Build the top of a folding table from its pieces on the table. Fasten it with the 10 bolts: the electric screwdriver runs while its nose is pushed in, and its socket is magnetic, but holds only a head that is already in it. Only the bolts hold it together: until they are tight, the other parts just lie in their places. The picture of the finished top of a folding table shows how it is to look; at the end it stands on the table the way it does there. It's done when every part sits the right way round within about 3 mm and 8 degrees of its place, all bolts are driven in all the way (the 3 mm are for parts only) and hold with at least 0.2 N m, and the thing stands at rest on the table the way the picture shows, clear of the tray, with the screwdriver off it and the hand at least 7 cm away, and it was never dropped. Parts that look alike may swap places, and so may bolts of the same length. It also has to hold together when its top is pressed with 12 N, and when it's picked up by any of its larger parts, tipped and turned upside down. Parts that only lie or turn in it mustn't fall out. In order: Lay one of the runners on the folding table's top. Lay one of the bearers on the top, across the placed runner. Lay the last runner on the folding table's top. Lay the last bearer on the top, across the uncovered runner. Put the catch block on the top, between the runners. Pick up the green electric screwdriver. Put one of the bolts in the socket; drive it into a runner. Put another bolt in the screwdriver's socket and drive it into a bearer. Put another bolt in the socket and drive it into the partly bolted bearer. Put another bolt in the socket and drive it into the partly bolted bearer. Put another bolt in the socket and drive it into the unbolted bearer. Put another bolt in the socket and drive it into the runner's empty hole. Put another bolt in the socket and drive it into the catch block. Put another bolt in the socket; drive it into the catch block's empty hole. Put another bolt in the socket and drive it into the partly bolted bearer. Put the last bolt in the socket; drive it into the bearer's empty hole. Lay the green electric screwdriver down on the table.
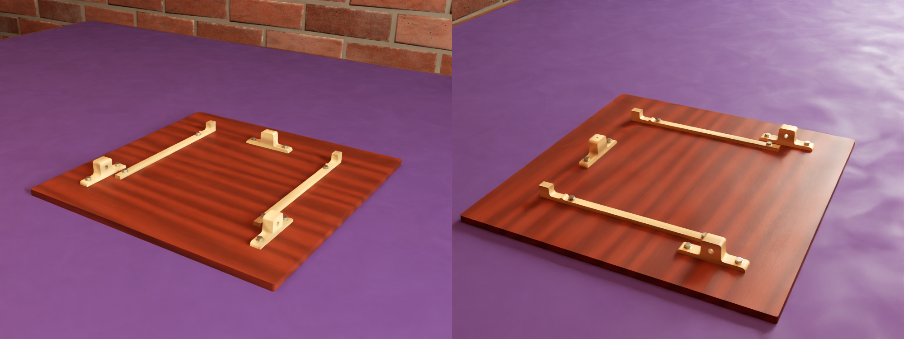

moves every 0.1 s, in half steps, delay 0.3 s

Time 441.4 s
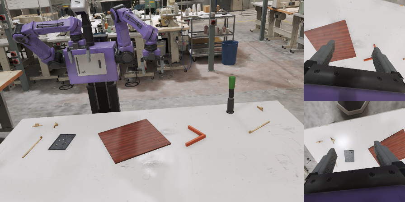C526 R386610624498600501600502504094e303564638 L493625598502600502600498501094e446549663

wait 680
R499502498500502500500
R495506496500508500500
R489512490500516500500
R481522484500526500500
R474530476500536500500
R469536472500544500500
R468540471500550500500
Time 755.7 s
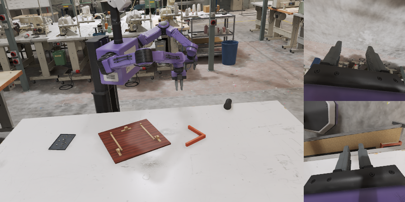C526 R537680665498600500599502514022e491601604 L559677759492590543401498486062e507597797

R499500494500502500500 L505500492500502500500 B500500581
R499500491 L505500490 B500500579
R500500488500504500500 L509500488500504500500 B500500576
R500500486 L510500486 B500500572
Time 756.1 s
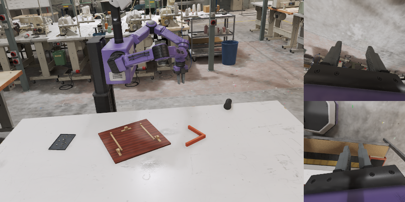C526 R541680693498600500592502538022e511601623 L540676790482590540408498462062e481597814

R501498483500504500500 L515498486500504500500 B500500568
R503500482500504500500 L518498484500504500500 B500500564
R503500479500506500500 L520498483500506500500 B500500560
R505500478500506500500 L522500482500506500500 B500500555
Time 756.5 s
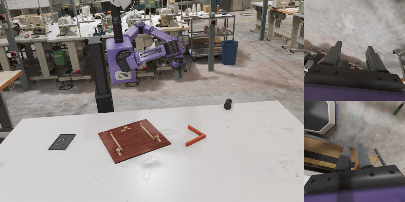C526 R539680720498600499581502558022e525600641 L516677814473590535418498442062e456597822

R507500477500506500500 L524500482500506500500 B500500550
R509500476500506500500 L527500483500506500500 B500500544
R507500474500506500500 L529500482500506500500 B500500539
R509500473500506500500 L531500481500506500500 B500500533
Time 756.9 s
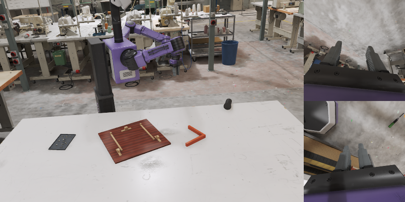C526 R535680734498600499574502567022e533600656 L500677824469590531426498433062e439597825

R511500472500508500500 L531500481500506500500 B500500528
R511500472500508500500 L532498483500508500500 B500500522
R511500472500508500500 L533498482500508500500 B500500516
R513498471500508500500 L536498482502508499500 B500500509
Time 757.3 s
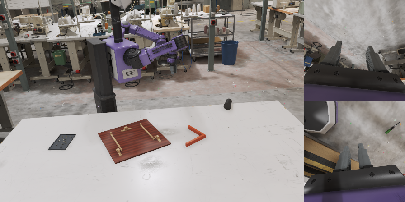C526 R532680743498600499568502573022e537600664 L490677830467590528432498427062e430597824

R513498471500508500500 L538500481502508499500
R513500471 L535500481500508500500 B504500500
R509500476500506500500 L530500484500506500500 B511500500
R508502483 L522500491 B520500500
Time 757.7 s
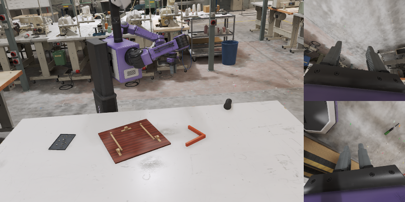C526 R532680743499600499569502573022e539600663 L490676830467590529431498427062e431596823

L517504497 B528500499
L509504499500502500500 B535500499
L504502500 B542500499
B548500500
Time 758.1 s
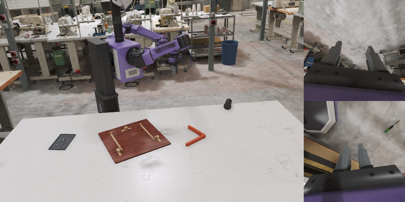C526 R540680743499600500571501571022e546599664 L501676831468590530429498429062e441597825

B554500500
B559500500
B564500499
B567500499
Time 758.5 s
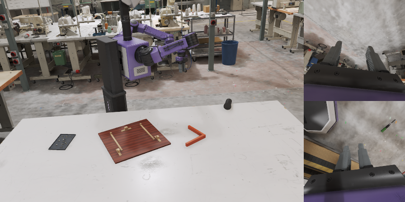C526 R557680752499600500571501571022e563599673 L518676841468590530429498430062e458597835

R502500499 B570500499
B573500500
R500500500 B575500500
B575500499
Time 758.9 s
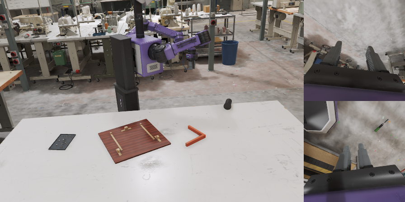C526 R578680765499600499571501570022e586599687 L539676854468590530428498430062e482597850

B574500499
B572500499
B570500500
B568500500
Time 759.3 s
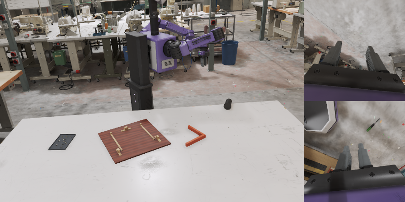C526 R605680781498600499571502570022e613599703 L566677870468590530428498430062e509597866

B564500500
B559500499
B554500499
B548500500
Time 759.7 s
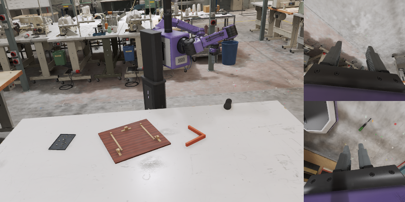C526 R633680797498600499571502570022e638599718 L594677886468590530428498430062e534597880

B541500500
B534500500
B528500500
B520500500
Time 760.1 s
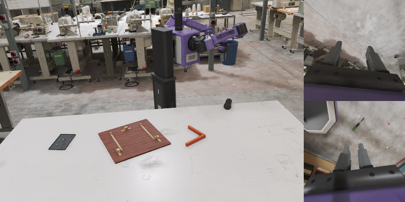C526 R649681807498600499571502570022e655599728 L611677896468590530428498430062e552597891

B512500500
B504500498
R499498494500502500500 L501498494 B500500491
R503498482500504500500 L516498488500504500500 B499500479
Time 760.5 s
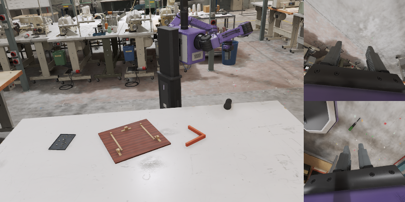C526 R658681813498600499571502570022e663599733 L620677902468590530428498430062e560597896

R512500467501508502500 L539498476500508500500 B500500465
R519502451501512502500 L558500464500512500500 B500500452
R520502441501514502500 L565500453500514500500 B500500441
R513498438500516500500 L560498449500516500500 B500500432
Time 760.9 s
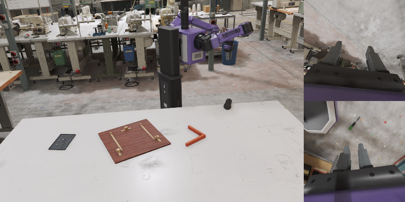C526 R660680807499600499575502566022e661599725 L626676898470590532425498434062e568597894

R506498445500514500500 L551498449500514500500 B500500426
R502498454500512500500 L539500457500512500500 B500500423
R499500468500508500500 L528500466 B500500422
R498500478 L517500478500506500500 B500500424
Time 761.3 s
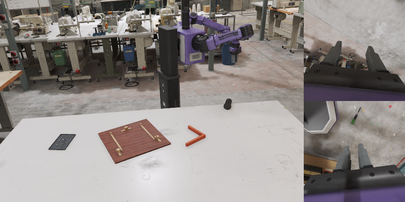C526 R666680773498600500591502542022e648599695 L659676870480590539409498458062e598597881

R496500490 L506498491 B500500428
R498500504 L496500505 B500500434
R503498517497496499500 L491500520499496498500 B500500442
R508500528498494501500 L484500536499494498500 B500500453
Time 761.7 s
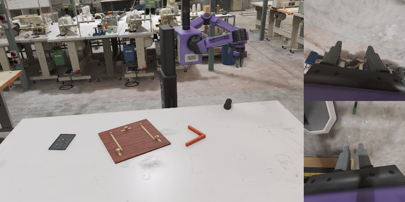C526 R663680745498600501598502520022e627600671 L679677841489590543402497480062e624598862

R511500540500490500500 L480500550499490498500e482502544 B500500466
R516500552500488500500 L475500562500488500500 B500500480
R518498559500484500500 L470500573500484500500
R519498561500484500500 L471500575500484500500
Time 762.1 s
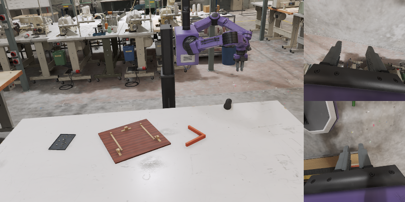C526 R658681729498600501600502506022e614599664 L688676822496590544400498495062e635597854

R516500552500486500500 L473500566500486500500
R509500537 L481500545
R507500522 L487498525501494502500
hold
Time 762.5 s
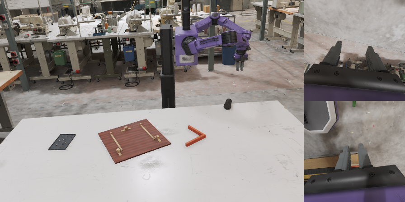C526 R660680736498600501599502512022e618599670 L685677829494590543401498489062e632597862

hold
hold
hold
hold
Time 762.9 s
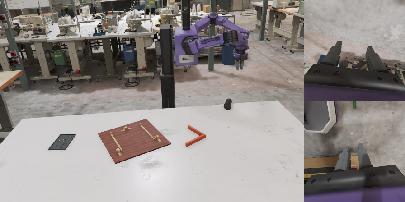C526 R661680739498600501599502515022e619600672 L682676834492590543401498486062e630597865

hold
hold
hold
hold
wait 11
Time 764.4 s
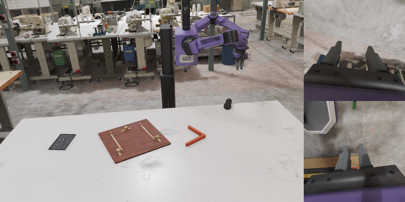C526 R661680740498600501599502515022e619600672 L682676834491590543401498485062e630597865

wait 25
R500504500 L500504500
R500514500 L500514500
R500526500e500526500 L500526500e500526500
R500538500e500540500 L500538500e498540501
R500550500e497556499 L500550500e498554501
R500560500e497564499 L500560500e497564499
R500570500e498572501 L500570500e497572499
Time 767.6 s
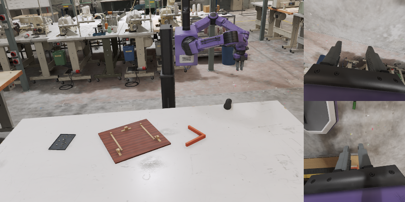C526 R661684740498600501599502515022e619602672 L682680834491590543401498485062e631600865

R500580500e498582501 L500580500e498582501
R500588500e498590501 L500588500e497590499
R500596500e496596500 L500594500e497598499
R500600500e494602501 L500600500e495602496
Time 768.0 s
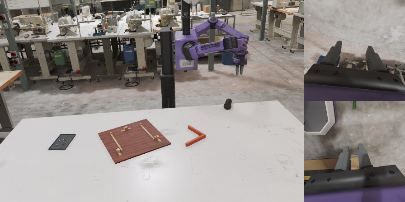C526 R661696740498600501599502515022e620613672 L682692834491590543401497485062e631610865

R500602500e492606503 L500604500e492606495
R500604500e490608504 L500604500e491608494
R500604500e489606505 L498604501e489608493
R500602500e487604506 L500600500e486606492
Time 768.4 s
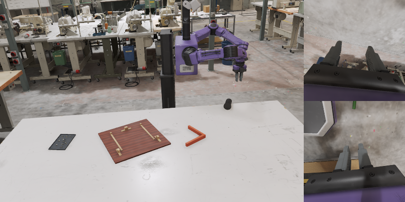C526 R662709740498600501599502515022e621628672 L683705834491590543401497485062e632625865

R498596501e485600507 L498598501e484602489
R498592501e484594508 L500590500e483596487
R500584500e482586509 L500584500e481590488
R500574500e482576509 L500574500e480580487
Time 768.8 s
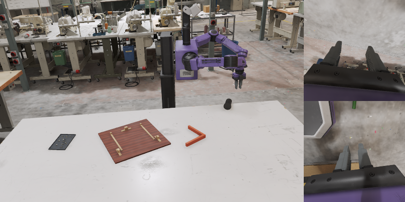C526 R661727740498600501599502515022e621644671 L682723834491590544401497485062e633641866

R500564500e482566509 L500564500e480570487
R500552500e480554510 L500552500e479558485
R500540500e480542510 L499540498e479544485
R500526500e482528509 L499526498e481532484
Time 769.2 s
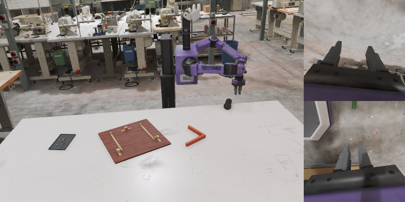C526 R661737740498600501599502515022e621656671 L683733834491590543401497485062e633653867

Re482516509 Le482518486
R500506500e483508511 L498506501e483510487
Re485504509 Le484506489
hold
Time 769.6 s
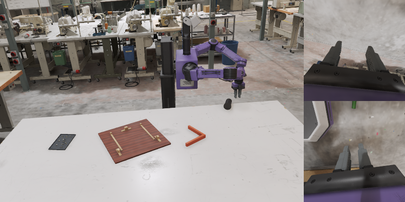C526 R662743740498600501599502515022e621662671 L683739834491590543401498485062e632659866

hold
hold
hold
hold
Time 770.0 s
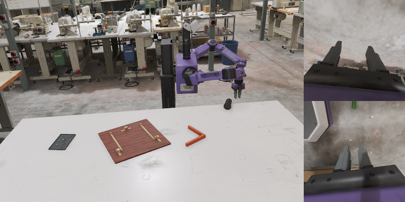C526 R662743740498600501599502515022e620662672 L682739834492590543401498485062e631659865

hold
R500508500 L500506500
R500516500e500516500 L500516500e500516500
R500530500 L500528500
R499542498e499544498 L500542500e500544500
R500552500e499554498 L500552500e500554500
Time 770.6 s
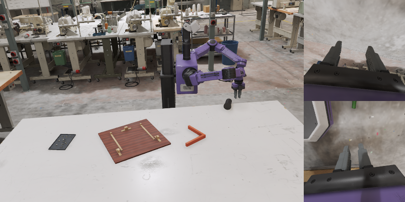C526 R662744740498600501599502515022e620662672 L682739834491590543401498485062e631660865

R500564500e497568499 L500564500e498568501
R500572500e497576499 L500574500e497576499
R500582500e497584499 L500582500e497586499
R500590500e496592500 L500590500e496592498
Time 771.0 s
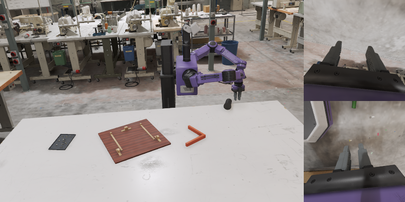C526 R661750740498600501599502515022e620670672 L682746834491590543401497485062e631667865

R500598500e497598502 L500596500e495600496
R500602500e495602503 L500602500e495604496
R500604500e492606503 L500604500e492608495
R500604500e490606504 L500604500e490608495
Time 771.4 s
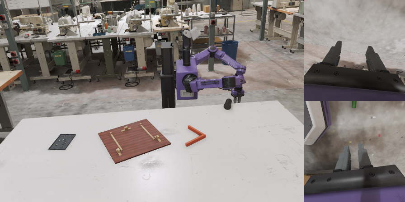C526 R662762740498600501599502515022e621683672 L682758834491590543401498485062e632680866

R500602500e489606505 L500604500e488608491
R500600500e487602506 L500602500e486604490
R500596500e485598507 L500596500e485600491
R500590500e485592507 L500590500e484594489
